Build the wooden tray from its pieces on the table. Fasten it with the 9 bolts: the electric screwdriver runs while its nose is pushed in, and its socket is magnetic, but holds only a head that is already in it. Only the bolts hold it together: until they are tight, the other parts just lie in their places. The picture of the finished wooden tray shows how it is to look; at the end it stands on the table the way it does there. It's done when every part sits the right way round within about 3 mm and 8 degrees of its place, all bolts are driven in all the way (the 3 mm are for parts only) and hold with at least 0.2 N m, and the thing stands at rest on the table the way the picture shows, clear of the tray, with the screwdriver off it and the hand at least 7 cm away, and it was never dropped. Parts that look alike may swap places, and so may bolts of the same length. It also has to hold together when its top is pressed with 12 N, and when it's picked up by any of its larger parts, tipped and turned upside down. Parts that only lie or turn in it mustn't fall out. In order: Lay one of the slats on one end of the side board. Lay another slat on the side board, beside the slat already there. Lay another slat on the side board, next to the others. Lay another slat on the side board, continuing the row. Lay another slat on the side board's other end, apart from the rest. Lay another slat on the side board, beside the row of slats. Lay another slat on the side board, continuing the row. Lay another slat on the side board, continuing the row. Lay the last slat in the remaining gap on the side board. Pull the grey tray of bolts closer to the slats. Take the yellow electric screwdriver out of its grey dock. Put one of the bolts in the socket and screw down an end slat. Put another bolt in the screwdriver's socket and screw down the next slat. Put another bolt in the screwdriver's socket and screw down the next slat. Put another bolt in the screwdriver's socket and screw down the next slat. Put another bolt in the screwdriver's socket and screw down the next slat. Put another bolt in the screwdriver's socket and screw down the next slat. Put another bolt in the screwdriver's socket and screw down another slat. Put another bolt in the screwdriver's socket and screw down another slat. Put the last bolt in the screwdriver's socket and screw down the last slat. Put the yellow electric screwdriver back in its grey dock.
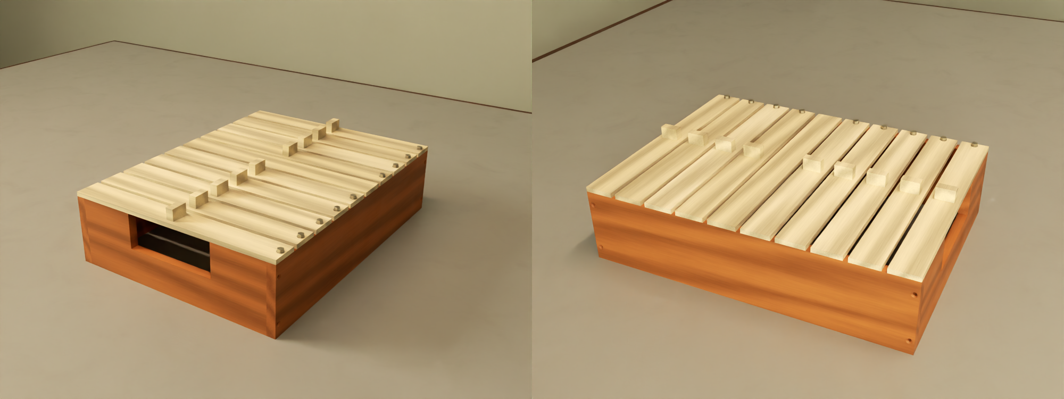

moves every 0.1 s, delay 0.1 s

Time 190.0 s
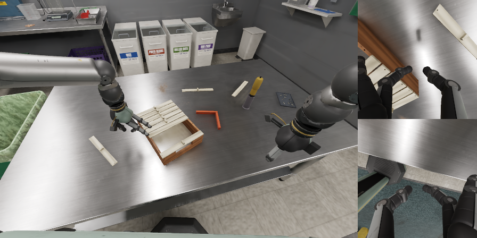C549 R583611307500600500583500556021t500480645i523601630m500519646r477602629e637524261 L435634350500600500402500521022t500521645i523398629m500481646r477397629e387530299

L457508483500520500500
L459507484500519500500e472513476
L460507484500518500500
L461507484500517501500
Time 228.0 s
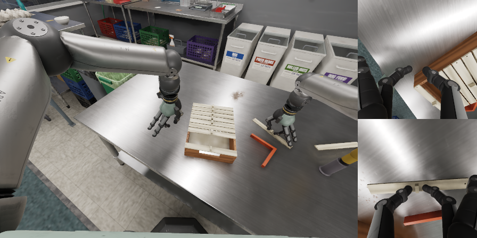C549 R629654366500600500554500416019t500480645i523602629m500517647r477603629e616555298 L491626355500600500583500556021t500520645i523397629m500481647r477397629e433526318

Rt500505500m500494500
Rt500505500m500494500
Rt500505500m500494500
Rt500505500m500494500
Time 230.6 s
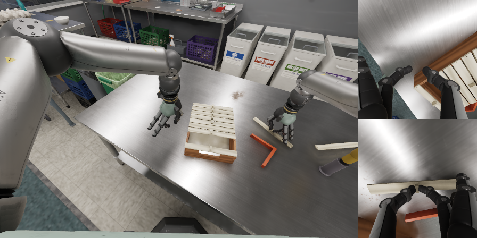C549 R628649366500600500551500414002t500488645i523586642m500508647r477584643e618552296 L491626355500600500583500556021t500520645i523397629m500481647r477397629e433526317

R476472494500521500500e505483495
R469474492500526500500e504479495
R463476490500529500500e502478496
R459480488500531500500e499482498
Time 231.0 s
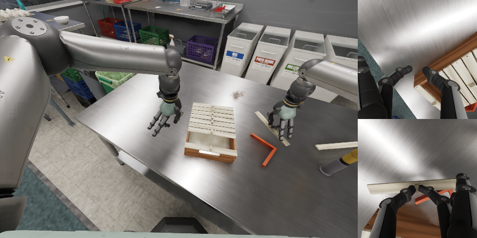C549 R618637363500600500520500402002t500488645i523586642m500508647r477584643e621542292 L491626355500600500583500556021t500520645i523397629m500481647r477397629e433526317

R458483487499531500500e497485500
R457484488499531500500e495488503
R456484491500531501500e492486506
R455487490500531501500e490486507
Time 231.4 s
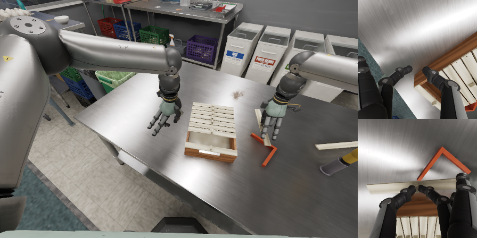C549 R599630359501600500474500403002t500488645i523586642m500508647r477584643e621536292 L491625355500600500583500556021t500520645i523397629m500481647r477397629e433526318

R455487489500531500500e488487508
R455488488500531500500
R456489489500531501500e486490510
R454491488499532501500
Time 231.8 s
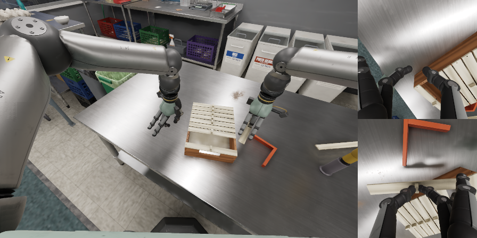C549 R581625354500600501434501425002t500488645i523586642m500508647r477584643e617530294 L491625355500600500583500556021t500520645i523397629m500481647r477397629e433526317

R452491489499532500500e478487515
R452494489500531500500
R452494489500532500500e478494515
R454499487500531501500e476493515
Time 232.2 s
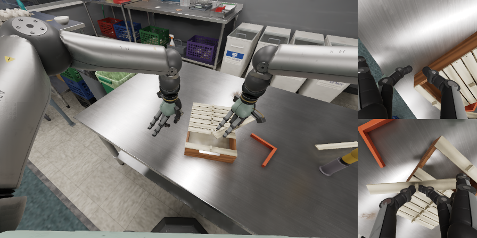C549 R560623350500600500407500463002t500488645i523586642m500508647r477584643e608527300 L492626355500600500583500556021t500520645i523397629m500481647r477397629e433526317

R456501488500530501500
R461506489500528500500
R467510491500524500500e480508514
R478510495500517501500
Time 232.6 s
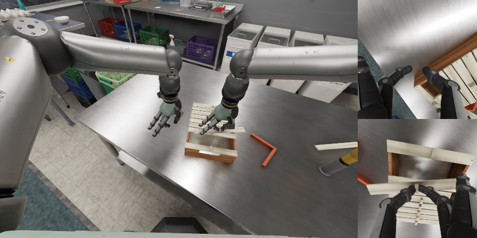C549 R543625345500600500400500505002t500488645i523586642m500508647r477584643e599528307 L492626355500600500583500556021t500520645i523397629m500481647r477397629e434526318

R488507497500511501500
R496503498
hold
R500499499
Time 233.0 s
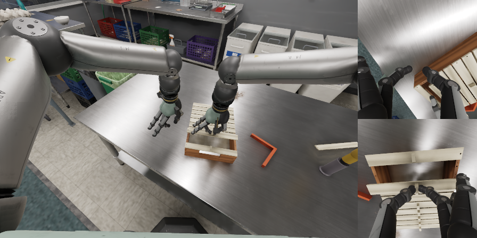C549 R538628344499600500402499519002t500488645i523586642m500508647r477584643e597529308 L492626355500600500583500556021t500520645i523397629m500481647r477397629e433526317

hold
hold
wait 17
R500504498
R500511498
